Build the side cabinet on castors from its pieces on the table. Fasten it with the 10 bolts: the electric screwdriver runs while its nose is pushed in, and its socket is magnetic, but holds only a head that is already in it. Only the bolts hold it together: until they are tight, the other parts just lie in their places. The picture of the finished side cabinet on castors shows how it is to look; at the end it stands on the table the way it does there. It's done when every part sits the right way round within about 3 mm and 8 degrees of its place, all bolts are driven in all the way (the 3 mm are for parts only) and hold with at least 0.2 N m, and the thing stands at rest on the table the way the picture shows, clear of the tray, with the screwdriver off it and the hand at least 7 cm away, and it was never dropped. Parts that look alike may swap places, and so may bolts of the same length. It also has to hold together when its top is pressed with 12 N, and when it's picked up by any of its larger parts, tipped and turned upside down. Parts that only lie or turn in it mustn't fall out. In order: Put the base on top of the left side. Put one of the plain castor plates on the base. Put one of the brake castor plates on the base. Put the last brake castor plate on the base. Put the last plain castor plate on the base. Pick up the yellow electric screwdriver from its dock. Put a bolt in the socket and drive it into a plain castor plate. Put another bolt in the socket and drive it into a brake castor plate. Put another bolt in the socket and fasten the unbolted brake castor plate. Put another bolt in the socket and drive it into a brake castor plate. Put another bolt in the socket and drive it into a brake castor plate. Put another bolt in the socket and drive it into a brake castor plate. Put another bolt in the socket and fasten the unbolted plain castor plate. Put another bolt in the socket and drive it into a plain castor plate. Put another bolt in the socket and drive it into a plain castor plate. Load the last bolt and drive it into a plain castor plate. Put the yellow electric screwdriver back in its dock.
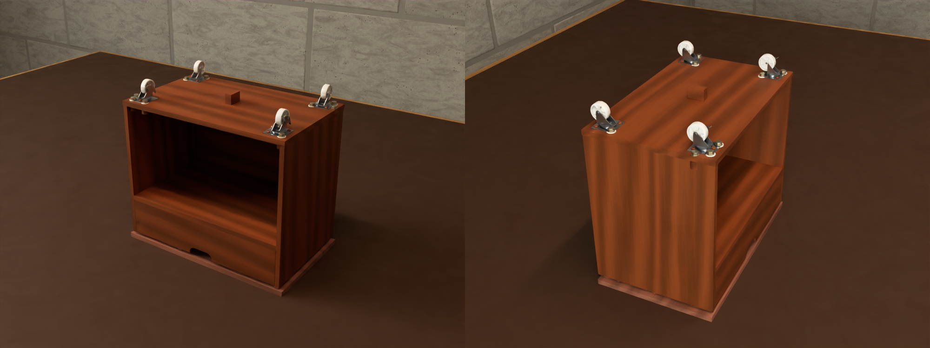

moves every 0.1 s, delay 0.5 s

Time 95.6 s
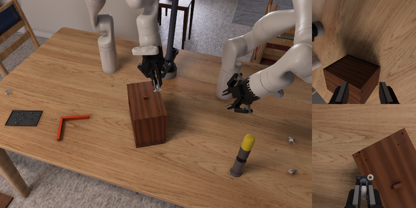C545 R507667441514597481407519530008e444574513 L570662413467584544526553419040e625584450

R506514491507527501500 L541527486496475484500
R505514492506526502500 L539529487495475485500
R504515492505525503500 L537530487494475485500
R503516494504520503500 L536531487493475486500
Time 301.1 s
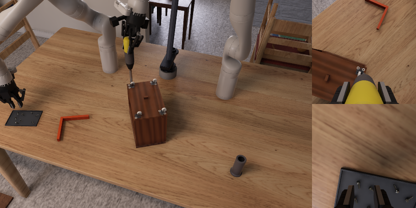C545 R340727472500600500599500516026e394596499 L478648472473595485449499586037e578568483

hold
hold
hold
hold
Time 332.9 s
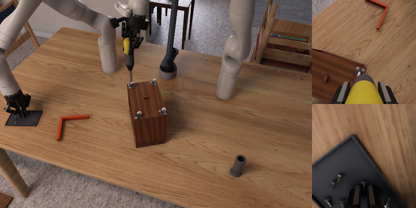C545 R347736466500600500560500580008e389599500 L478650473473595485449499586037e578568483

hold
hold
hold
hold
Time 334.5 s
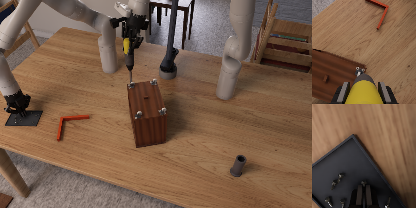C545 R347736466500600500560500580002e389599500 L478650473473595485449499586037e578568483

hold
hold
hold
hold
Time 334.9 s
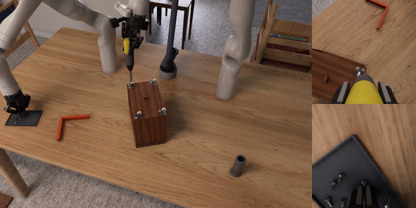C545 R347736466500600500560500580002e389599500 L478650473473595485449499586037e578568483

hold
hold
hold
hold
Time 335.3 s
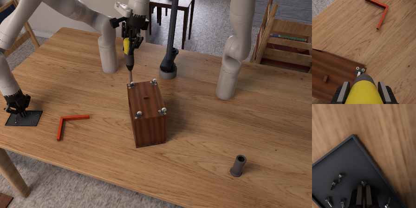C545 R347736466500600500560500580002e389599500 L478650473473595485449499586037e578568483

hold
hold
hold
hold
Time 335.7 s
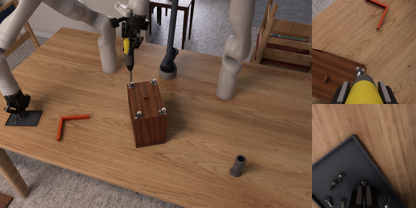C545 R347736466500600500560500580002e389599500 L478650473473595485449499586037e578568483

hold
hold
hold
hold
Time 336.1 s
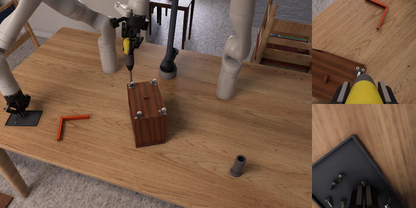C545 R347736466500600500560500580002e389599500 L478650473473595485449499586037e578568483

hold
hold
hold
hold
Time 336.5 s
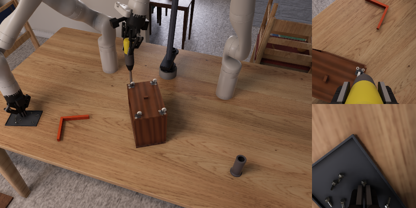C545 R347736466500600500560500580002e389599500 L478650473473595485449499586037e578568483

hold
hold
hold
hold
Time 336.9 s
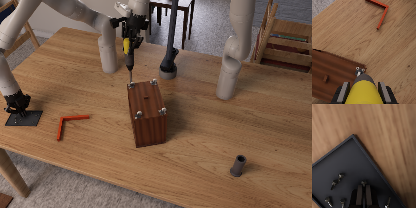C545 R347736466500600500560500580002e389599500 L478650473473595485449499586037e578568483

R500502501
R500498500
R501492500500499500500
R502482499500496499500
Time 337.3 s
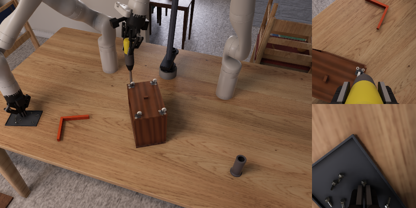C545 R347736466500600500560500580002e389599500 L478650473473595485449499586037e578568483

R504473499500491498500
R508466499501483496500
R514462498501475495500 L501503500
R519460497501471494500
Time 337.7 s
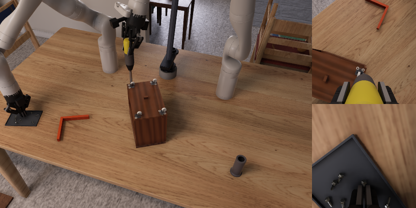C545 R347736466500600500560500580002e389599500 L478650473473595485449499586037e578568483

R523461498501469493500 L501504500
R524463499500469492500
R526464499499469492500
R528464499498470492500
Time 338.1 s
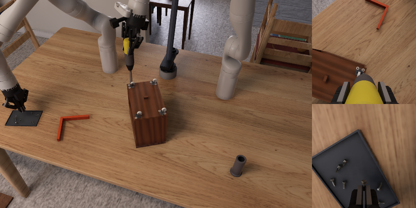C545 R349726466503600501548498588002e391594504 L478650473473595485449499586037e578568483

R529463498497470492500 L501504499
R529465498497469491500
R530467496496469491500 L501504500
R531468496496470491500 L500504500
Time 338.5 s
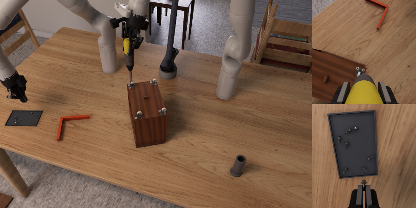C545 R358709465511599504504495600002e394587511 L478650473473595485449499586037e578568483

R533468496495470491500
R536470496494470490500
R538473496494470490500 L501504500
R539475497493471489500
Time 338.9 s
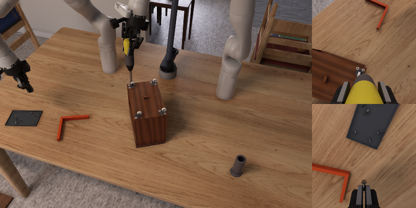C545 R369695465518598507464500593002e397583518 L478650473473595485449499586037e578568483

R539476496492471489500 L501504500
R540479495491472490500
R542482494491472489500e498500501
R543483496491472489500 L501504500
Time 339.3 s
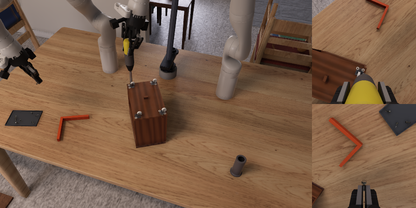C545 R385679463528596510424515563002e399580521 L478650473473595485449499586037e577568483

R542486497490472489500
R545489496489472488500 L501504499
R545493496488473488500
R545497496488474488500
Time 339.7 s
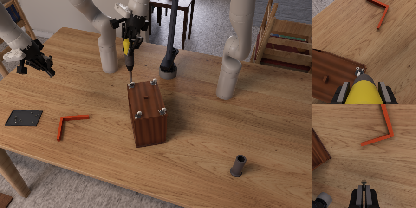C545 R402669462536592514408533522002e400579523 L478651473473595485449499586037e578568483

R545499495487474488500 L501504500
R545502494486474488500
R544505494486475488500 L501504500
R543510496486476487500
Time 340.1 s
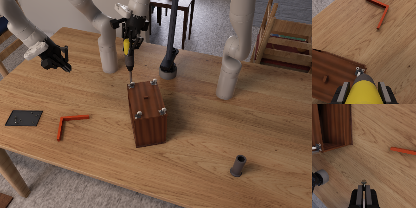C545 R421662460544588517415547477002e400579523 L478651473473595485449499586037e578568483

R541514496484476487500e486514487 L501504500500500499500
R540517496483476487500
R539519497483477487500
R538524497483477487500
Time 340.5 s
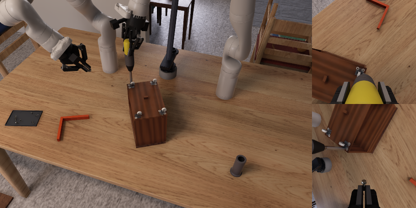C545 R441662458552583520442552438002e399581519 L478651473473595485449499586037e578568483

R536528498483478486500
R533530499483479486500
R528530499483481488500
R521529499486485490500
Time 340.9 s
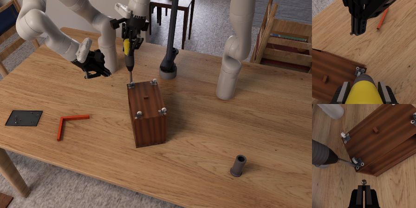C545 R459667457559577523480542412002e395586513 L478651473473595485449499586037e578568483

R513525499490490493500
R506519499495495496500
R502512498498499499500
R499507498
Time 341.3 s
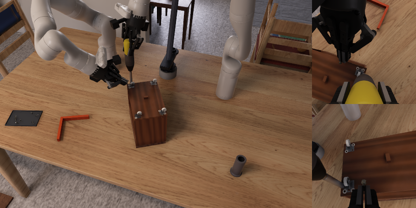C545 R475679456566570526519519404002e388597502 L478651473473595485449499586037e578568483

hold
hold
hold
hold
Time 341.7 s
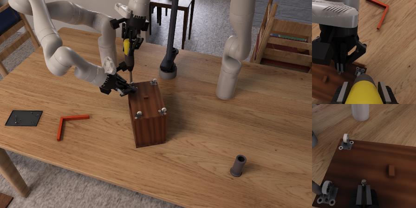C545 R482689456570566528536501407002e384608495 L478651473473595485449499586037e578568483

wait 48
L501503499
L501501499
L501497499
L501493499
L502485499499499500500
L504475498499498501500
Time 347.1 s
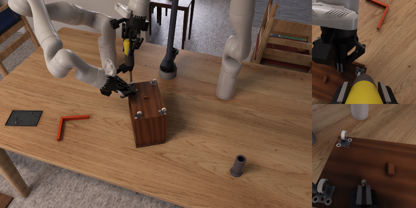C545 R482690456570566527536500407002e384609494 L478651473473595485449499586037e578568483

L509472494498495505500
R498500499500500500500 L517475488497491509500
R498495499501500498500 L524478484497488514500
R497491499502500494500 L529484482497487515500
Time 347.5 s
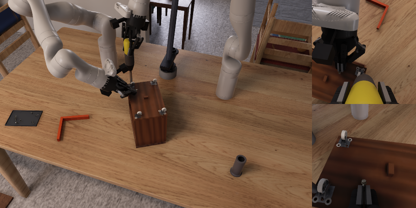C545 R482690456570566527536500407002e384609494 L478650472473595485449499586037e578568483

R495488499505500488500 L528493481497487514500
R492489497507500483500 L524500483498489513500
R493493497506500484500 L517503488499492509500
R495496498504500489505 L510502492499495506500
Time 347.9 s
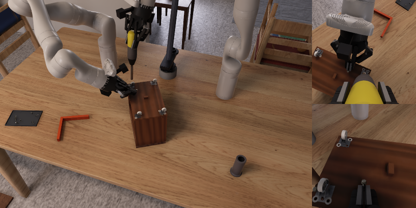C545 R481690456570566527536500407002e384609494 L483639469466592479441497581037e586565490

R498498499502500494500 L505500497
R498499499501500498500
hold
hold
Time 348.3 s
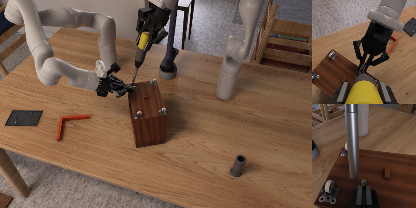C545 R479686455581550531536500407002e376618493 L494637461453582468429486569037e603564515

hold
L500499500500500501500
hold
hold
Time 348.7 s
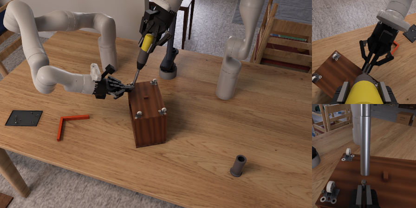C545 R478685454584543533536500407002e372625492 L496638460451580467428484568037e606565521

hold
hold
hold
hold
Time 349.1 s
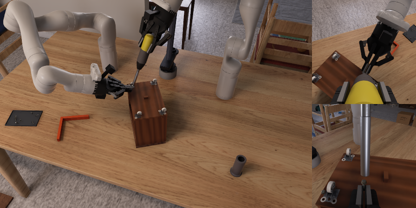C545 R478685454584543533536500407002e372625492 L496638460451580467428484568037e606565521

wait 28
R501499500
R501498500
R501498500
R501498499
R501497499
R501497500
R501497500
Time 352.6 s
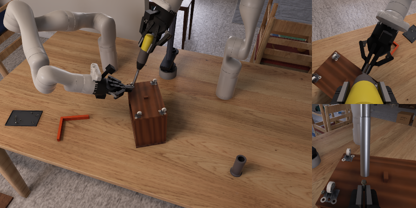C545 R478685454584543533536500407002e372625492 L496638460450580467428484568037e606565521

R501496500
R501495500
R502495501
R502495501
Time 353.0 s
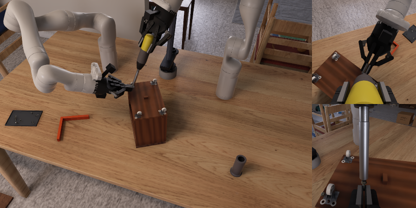C545 R479683454584543533536500407002e373625492 L496638460450580467428484568037e606565521

R502495501
R502494501
R502494501
R502495500
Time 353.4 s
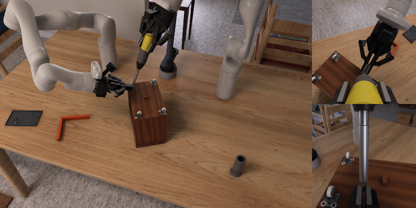C545 R479682454584543533536500407003e373624492 L496637460450580466428484568037e606565521

R502496500
hold
hold
R501498500
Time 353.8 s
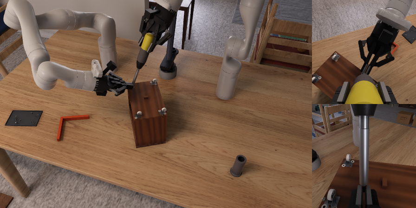C545 R480681455584544532536500407003e373622493 L496637460450580466428484568037e607565522

R501500500
R500501500
hold
hold
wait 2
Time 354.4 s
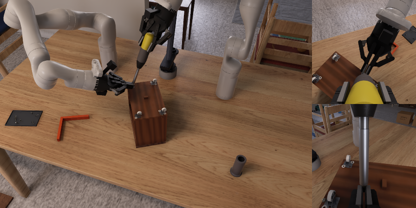C545 R480680455584544533536500407003e374622493 L496637460450580466428484568037e607565522

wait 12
R500500500
R500501500
R499503500
R498505500
R497506499
R497507498
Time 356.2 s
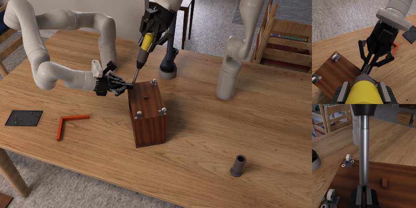C545 R480681454584543533536500407003e373623493 L496637460450580466428484568037e607565522

R497506498
R499505500
R500503500
hold
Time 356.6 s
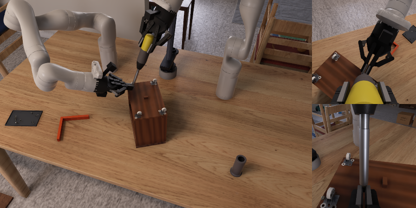C545 R479682455584543533536500407003e373624492 L496638460450580466428484568037e606565521

hold
R499500500
hold
hold
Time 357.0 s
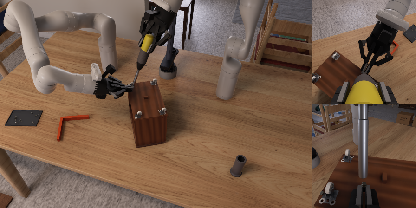C545 R479685454584543533536500407003e372625492 L496638460451580467428484568037e606565521

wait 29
R501500500
R501499501
R501498501
R501497501
R501497501
R501497501
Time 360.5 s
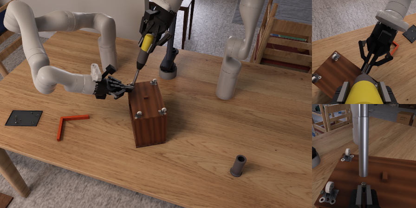C545 R478685454584543533536500407003e372625492 L496638460450580467428484568037e606565521

R501497501
R502496501
R502496500
R501496500
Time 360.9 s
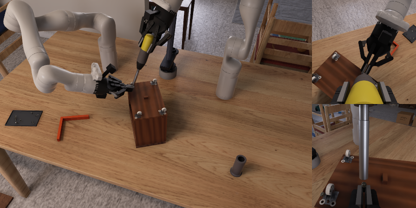C545 R479684454584543533536500407003e373625492 L496638460450580467428484568037e606565521

R501496500
R502495501
R502494501
R503494501
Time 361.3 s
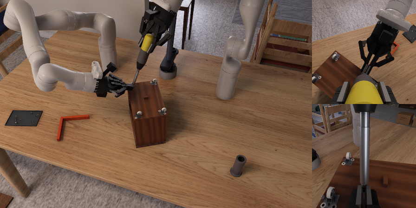C545 R480682455584543533536500407002e373624492 L496638460450580467428484568037e606565521

hold
R503495501
R502496501
R502497501
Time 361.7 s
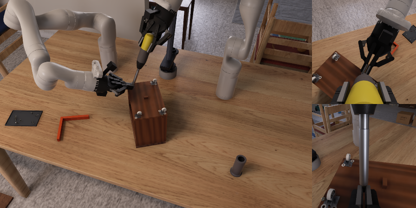C545 R480681455584543533536500407002e373623493 L496637460450580467428484568037e606565521

R501499500
R501500500
R500501500
hold
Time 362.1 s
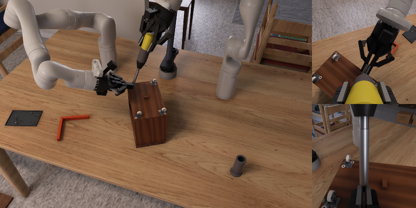C545 R480681455584544532536500407003e374622493 L496637460450580467428484568037e606565521

hold
hold
hold
hold
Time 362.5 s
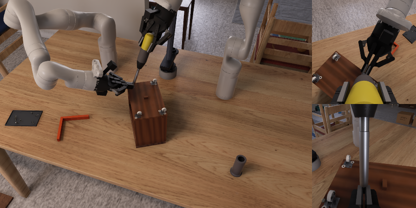C545 R480681455584543533536500407002e373622493 L496637460450580466428484568037e606565521

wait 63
R501500500500500499514
R501500500500500499511
R500499500500500500500
R499501500
R498501500
R496501499
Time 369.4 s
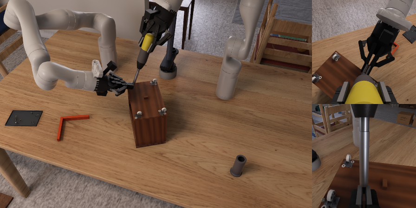C545 R480681455584543533536500407002e373623493 L496637460450580466428484568037e606565521

R491500497
R485499494501500500500
R478498493503502502500 L499498498500500500500
R473498493508505505500 L497498493501499498500
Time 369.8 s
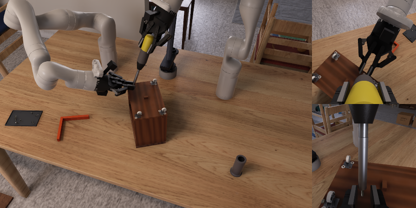C545 R480681455584543533536500407017e373623492 L496638460451580467428484568037e606565521

R469499493513508509500 L495498483502499496500
R467502496518511513500 L492498471503499493500
R467504499521514516500 L489497461504499491500
R467506500522515516500 L488498456504498490500
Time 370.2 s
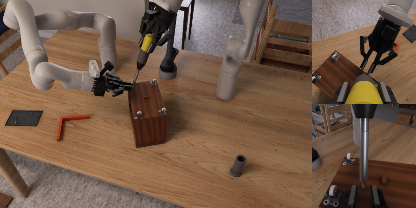C545 R476681453584543533536500407017e372623493 L496638460450580467428484568037e606565521

R467507501522516516500 L487499456504498490500
R467509501521517516500 L487500457504498491500
R469509502520517516500 L488502459503498491500
R469510503520518515500 L489507464503498492500
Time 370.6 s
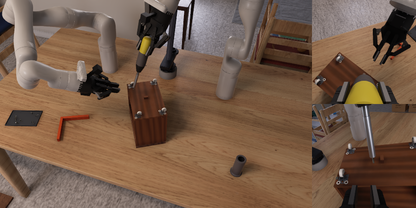C545 R463680451582548531523522405017e373618496 L494637453456584468426487566037e601564511

R470509504519518515494 L491511473502499494500
R468511504519519516500 L495513484501500496500
R468510503519520515500 L498512493500500498500
R468511504518521515504 L498509498
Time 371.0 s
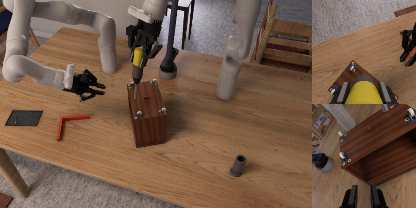C545 R449683451577558529492553416017e376610500 L489637434470592474423494564037e586566484

R468510505517521515500 L499504500
R469510505517522515500 L500501501
R469510505516523514500 L500499501
R469509505515523514500
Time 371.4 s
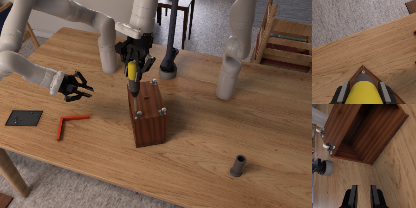C545 R435688452570567526457569442017e380603503 L486642422480595477422499562037e574573470

R468509505515523514500
R469511504514524513500
R470512504514524513500
R470511504513525513500
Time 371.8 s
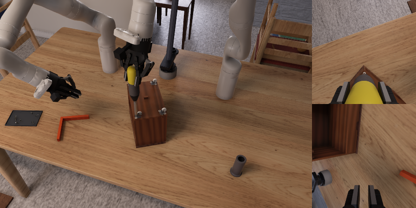C545 R421692454562575524428566480011e384599505 L485645421481595477422500562037e574573469

R470511504512525513500
R468512505512526513500
R470512505511526512500
R469511505510527512500
